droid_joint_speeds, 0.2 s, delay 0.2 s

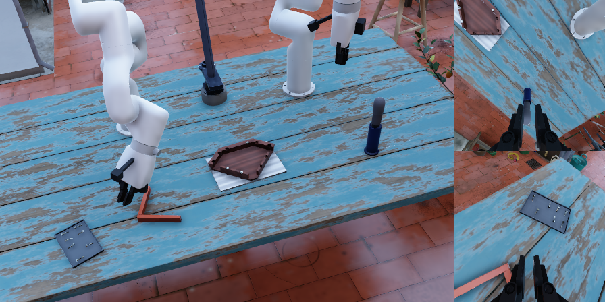R joints 41 6 -40 143 -68 31 104, 502 -391 90, 31 -53 -79, -71 -68 18, 12. L joints 54 -40 -37 125 -23 89 74, 390 328 338, 1 0 -100, -76 65 0, 17. Camera 1536 -289 1113, -73 15 -67, 27 96 -7

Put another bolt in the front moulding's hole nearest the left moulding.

[-0.21, 0.62, -0.16, -0.34, -0.81, -0.13, 1.18, 0.86, 0.00, 0.00, 0.00, 0.00, 0.00, 0.00, 0.00, 0.81]
